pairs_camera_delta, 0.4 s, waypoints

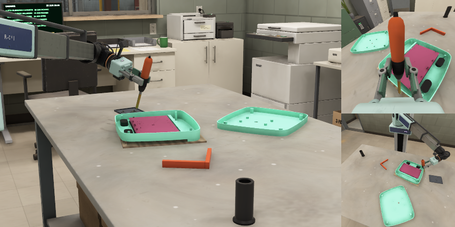R -101 -124 1822, 79 47 -40, -57 29 -77, 30. Base. Camera 473, -1 -97 -23

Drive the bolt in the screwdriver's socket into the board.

position x=+62 y=-25 z=+10 rotation rx=-15.6 ry=-2.9 rz=-16.7 grip=-29 | base forward=+0 left=+0 turn_left=+0.0
